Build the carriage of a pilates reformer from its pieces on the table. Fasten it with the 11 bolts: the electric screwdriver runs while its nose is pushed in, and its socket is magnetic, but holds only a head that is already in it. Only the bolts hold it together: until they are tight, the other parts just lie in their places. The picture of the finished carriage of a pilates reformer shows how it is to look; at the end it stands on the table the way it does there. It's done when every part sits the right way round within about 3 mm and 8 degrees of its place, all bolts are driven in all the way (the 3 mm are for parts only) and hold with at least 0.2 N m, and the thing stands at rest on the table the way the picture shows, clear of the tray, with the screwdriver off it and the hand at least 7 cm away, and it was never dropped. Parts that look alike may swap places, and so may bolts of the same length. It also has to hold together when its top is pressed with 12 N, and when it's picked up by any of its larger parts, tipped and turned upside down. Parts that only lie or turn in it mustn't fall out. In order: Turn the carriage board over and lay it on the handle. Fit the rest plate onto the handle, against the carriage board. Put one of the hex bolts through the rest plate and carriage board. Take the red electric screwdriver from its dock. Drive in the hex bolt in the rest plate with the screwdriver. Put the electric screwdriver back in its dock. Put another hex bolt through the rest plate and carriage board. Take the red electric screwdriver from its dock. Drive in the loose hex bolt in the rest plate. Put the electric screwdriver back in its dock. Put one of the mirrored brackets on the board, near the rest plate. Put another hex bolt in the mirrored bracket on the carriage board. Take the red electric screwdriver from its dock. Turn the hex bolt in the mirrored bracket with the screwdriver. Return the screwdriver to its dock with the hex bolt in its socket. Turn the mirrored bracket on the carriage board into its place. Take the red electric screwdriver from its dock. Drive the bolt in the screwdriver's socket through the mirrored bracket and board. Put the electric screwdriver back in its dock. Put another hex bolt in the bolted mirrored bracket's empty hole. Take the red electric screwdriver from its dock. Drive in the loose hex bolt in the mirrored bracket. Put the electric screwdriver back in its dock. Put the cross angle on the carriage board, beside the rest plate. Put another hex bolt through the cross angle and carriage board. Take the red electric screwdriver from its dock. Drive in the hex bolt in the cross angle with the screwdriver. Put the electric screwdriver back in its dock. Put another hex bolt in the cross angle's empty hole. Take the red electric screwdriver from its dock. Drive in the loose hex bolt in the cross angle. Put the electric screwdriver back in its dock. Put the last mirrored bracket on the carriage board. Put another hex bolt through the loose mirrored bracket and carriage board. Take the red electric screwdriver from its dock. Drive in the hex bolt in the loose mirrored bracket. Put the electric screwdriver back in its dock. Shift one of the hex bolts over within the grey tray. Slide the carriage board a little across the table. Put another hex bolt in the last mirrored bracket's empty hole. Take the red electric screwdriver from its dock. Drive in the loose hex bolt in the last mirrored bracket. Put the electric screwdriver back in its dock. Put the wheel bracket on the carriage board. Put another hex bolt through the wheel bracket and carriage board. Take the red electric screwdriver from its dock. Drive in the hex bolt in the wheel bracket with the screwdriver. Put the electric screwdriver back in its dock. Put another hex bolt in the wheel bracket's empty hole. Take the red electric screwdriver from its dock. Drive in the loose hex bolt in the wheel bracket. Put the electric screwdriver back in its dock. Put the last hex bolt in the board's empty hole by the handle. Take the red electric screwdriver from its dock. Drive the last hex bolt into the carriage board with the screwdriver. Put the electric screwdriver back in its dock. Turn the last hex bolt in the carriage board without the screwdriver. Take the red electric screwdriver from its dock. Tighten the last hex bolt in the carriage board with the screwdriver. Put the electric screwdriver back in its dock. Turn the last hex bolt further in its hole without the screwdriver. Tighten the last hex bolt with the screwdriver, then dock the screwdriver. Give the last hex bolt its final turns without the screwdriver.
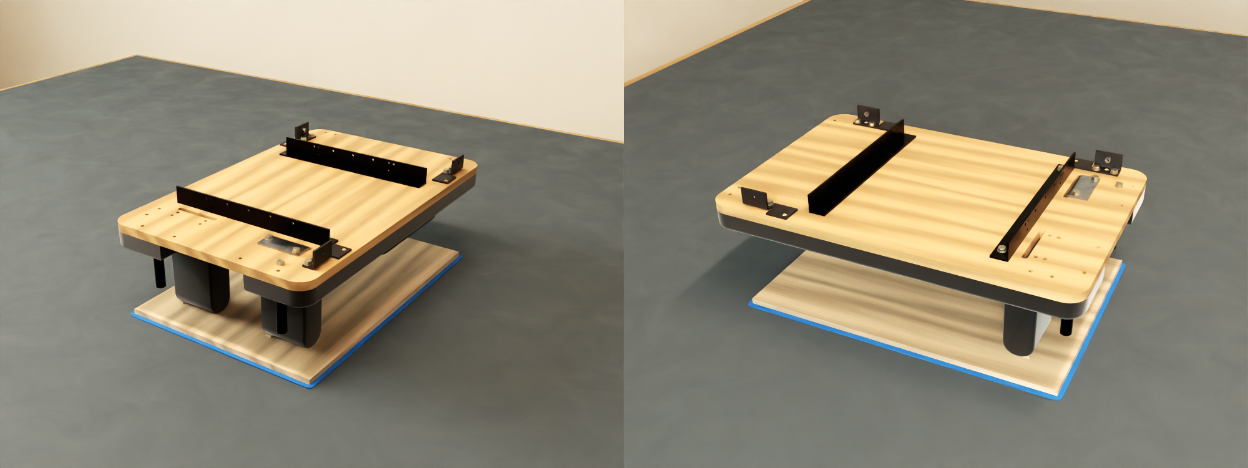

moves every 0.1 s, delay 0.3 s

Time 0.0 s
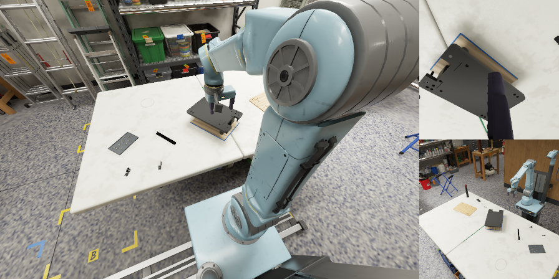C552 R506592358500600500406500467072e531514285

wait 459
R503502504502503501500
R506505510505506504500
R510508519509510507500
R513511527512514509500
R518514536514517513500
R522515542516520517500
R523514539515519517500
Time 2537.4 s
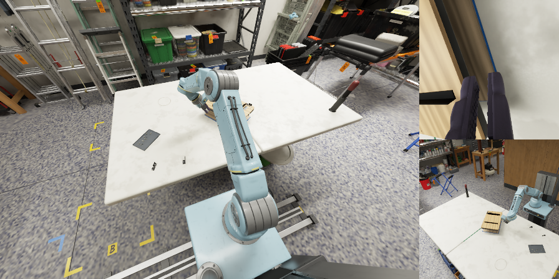C552 R498643418556583500438543434011e512563358

R460504492479478487500
R463507493479480487500
R463512492479481487500
R470520493483485490500
R481530495488491494500
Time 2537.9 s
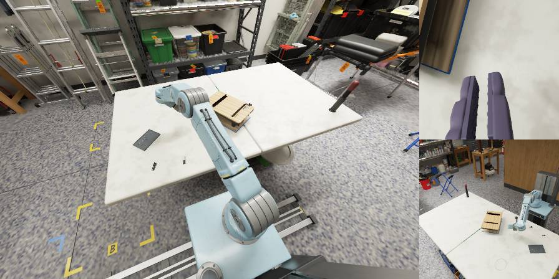C552 R475645414574567501482522404011e487578355

R492531498494496497500
R498525500
R500515500
R501507500500500500500
hold
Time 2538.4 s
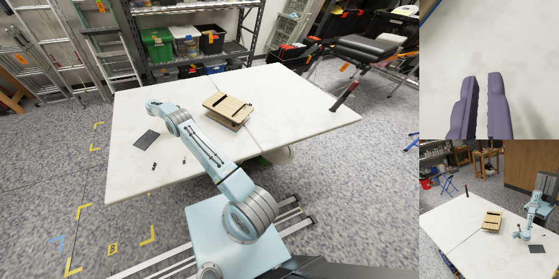C552 R464658412582557502502500400011e472600352

hold
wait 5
B500504500
B500514500
B500526500
B500538499
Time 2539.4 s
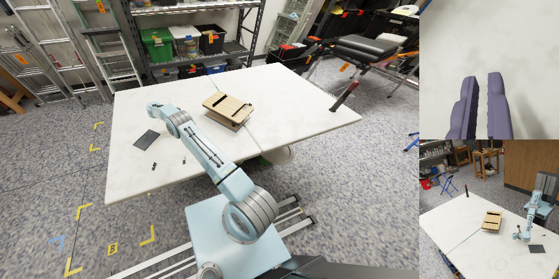C552 R464660412582557502502500400011e471603352

B499546499
B499553499
B500559499
B500562499
B499562499
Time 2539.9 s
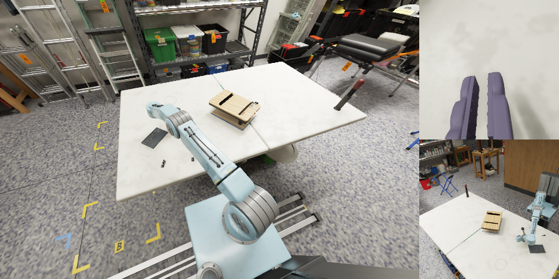C552 R464660412582557502502500400011e471603352

B499559500
B500557499
B500550499
B499542499
B499533500
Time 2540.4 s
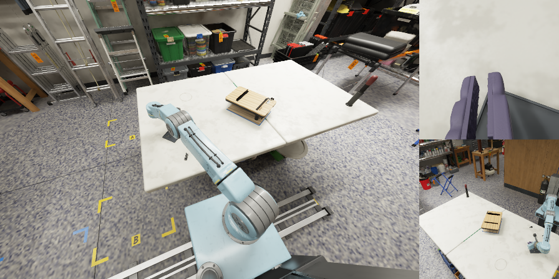C552 R464660412582557502502500400011e471603352

B500523500
B500510500
hold
hold
hold
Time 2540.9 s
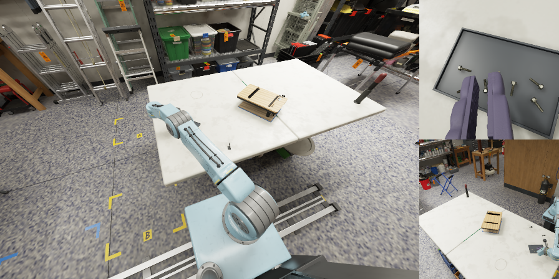C552 R465660412582557502502500400011e472603352

hold
hold
hold
hold
hold
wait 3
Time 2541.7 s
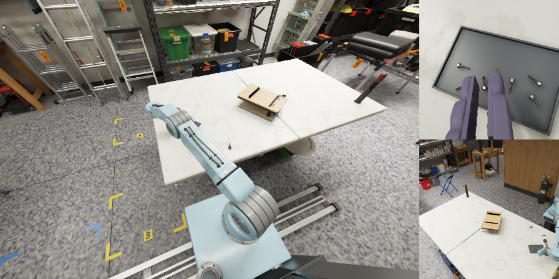C552 R464660412582557502502500400011e472603352

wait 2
R501501501
R504505502
R505508502500499500500
R503510501
R501510501
R501508501
R501506500
R500504500
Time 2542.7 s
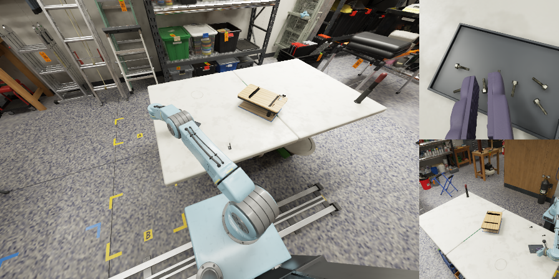C552 R466664413582557503503500400011e472604353

hold
R499501500
hold
R500500500
hold
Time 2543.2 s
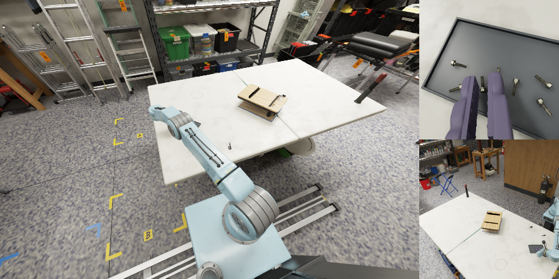C552 R466666413582557503503500400011e472606353

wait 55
R500501502
R500501503
R500502503
R499502502500499500500
R499504501
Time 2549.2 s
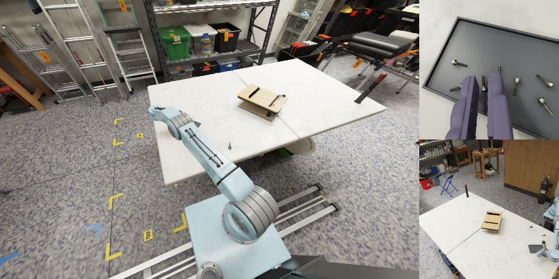C552 R466667413582557503503500400011e472607353

R499504500
R500504500
hold
R500501500
hold
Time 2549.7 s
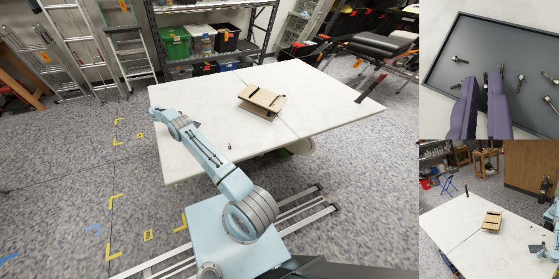C552 R465668414582557504504500400011e472610353

R500501500
R500501500
R500502500
R500502500
R500502500
R500502500
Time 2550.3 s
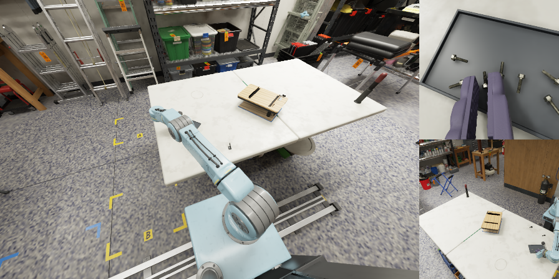C552 R465669414582557504504500400011e472610353

R500500500
hold
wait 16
R499501501
hold
hold
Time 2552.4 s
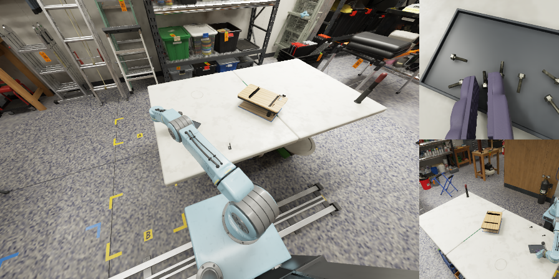C552 R465669414582557504504500400011e472611353

hold
R499501500500500500503
R499501500500500500503
R499501500500500500495
hold
hold
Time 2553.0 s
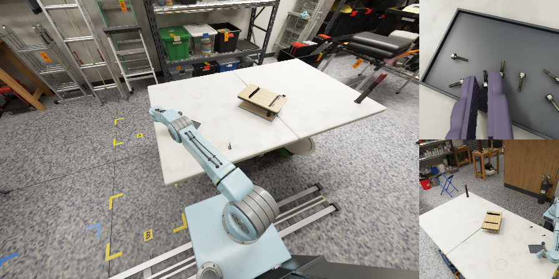C552 R465669414582557503504500400013e471612353

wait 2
R500501500
R500500500
R500499500
R500498500
R500496500
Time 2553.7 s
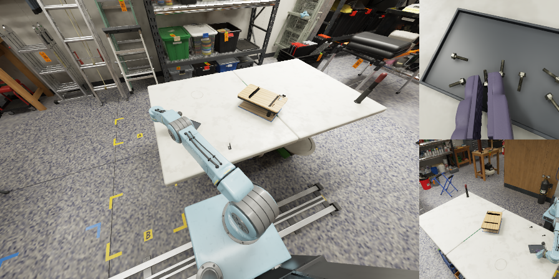C552 R465669414582557503504500400007e471612353

R500496501
hold
R500500500
hold
hold
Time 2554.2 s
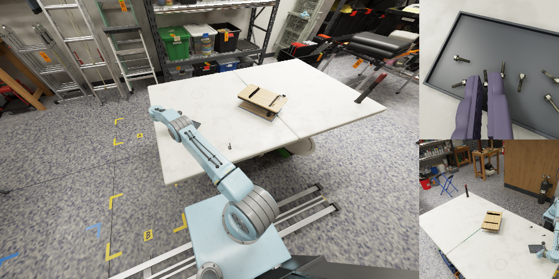C552 R465668414582557503504500400007e471611353

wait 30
R500495500
R500488500
R504484501505504502500
R509485502511509503500
R515487504517514504500
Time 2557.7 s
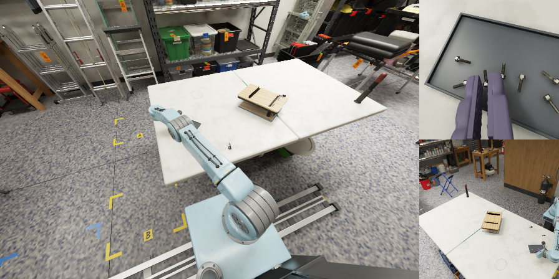C552 R465666414582557503504500400007e471610353

R518490505521519505500
R520490506523521506500
R520491506523522506500
R520491505524523505500
R520492505523523505500
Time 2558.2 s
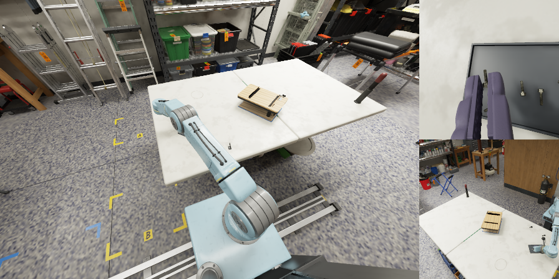C552 R472659416579562501479528406007e477598355

R519492505522523505500e521484507
R520491506522524504500
R521492507521525504500
R520492506521526504500
R520492506520525503500
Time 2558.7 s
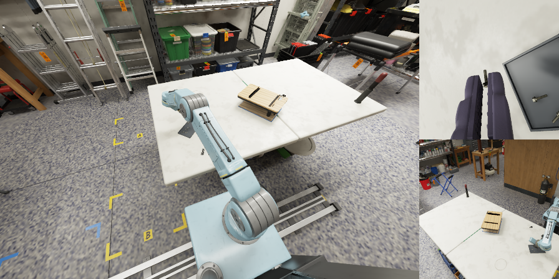C552 R483654419572570497441558444007e487586359

R519492507520525503500
R519491507519526503500
R520491507518527502500
R521491507518527502500e518491505
R520491506518527502500
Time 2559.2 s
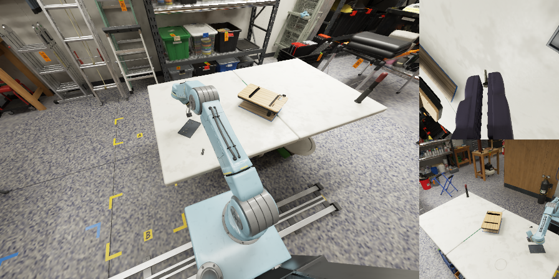C552 R494650422564576492424564503007e497579361

R520491507517527501500
R519493508517528501500
R520492508517529501500
R521491505515529501500
R521491505514529500500
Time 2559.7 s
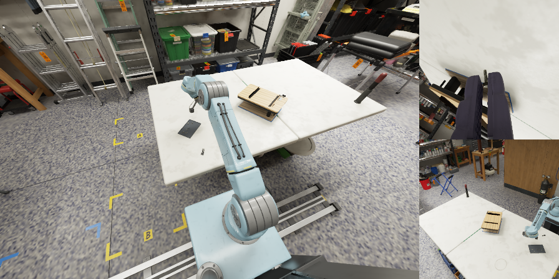C552 R505646426556582487439551560007e506575362

R521492505514529499500e516497503
R520492506514529499500
R521491507514530499500
R520491507513530499500
R519492507512529499500
